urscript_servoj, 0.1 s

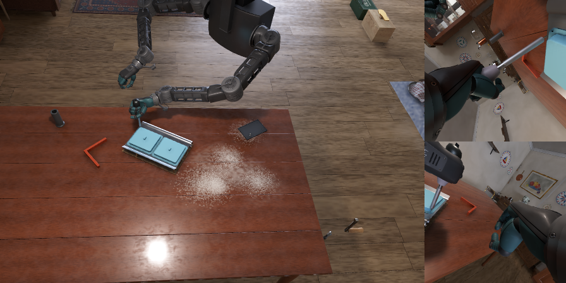R joints 62 62 -84 111 8 -50 82, 618 -260 147, 42 0 -91, 91 0 42, 3, tips 17 34 106, 18 60 108, 6 43 74, -10 40 66. L joints 70 8 -97 66 -25 -46 19, 746 -40 188, 93 37 -6, -36 93 5, 0, tips 36 -61 104, 19 -34 72, 5 -33 72, -9 -30 66. Torso joints 413. Base. Camera 1317 883 1419, -49 -35 -80, -66 74 8
servoj([1.0823, 1.0769, -1.4577, 1.9331, 0.1355, -0.8640, 1.4309]) # right
rq_move(248) # right
set_thumb([0.017, 0.034, 0.106]) # right
set_index([0.018, 0.060, 0.108]) # right
set_middle([0.006, 0.043, 0.074]) # right
set_ring([-0.010, 0.040, 0.066]) # right
servoj([1.2176, 0.1466, -1.6977, 1.1592, -0.4394, -0.8100, 0.3268]) # left
rq_move(255) # left
set_thumb([0.036, -0.061, 0.104]) # left
set_index([0.019, -0.034, 0.072]) # left
set_middle([0.005, -0.033, 0.072]) # left
set_ring([-0.009, -0.030, 0.066]) # left
set_torso([0.413])
set_base([0.000, 0.000, 0.0000])

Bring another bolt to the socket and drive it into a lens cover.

rq_move(249) # right
set_thumb([0.018, 0.035, 0.106]) # right
servoj([1.2161, 0.1447, -1.6958, 1.1526, -0.4323, -0.8027, 0.3255]) # left
set_thumb([0.035, -0.063, 0.103]) # left
set_index([0.021, -0.044, 0.057]) # left
set_middle([0.005, -0.043, 0.057]) # left
set_ring([-0.010, -0.041, 0.053]) # left
set_base([0.000, 0.000, 0.0001])
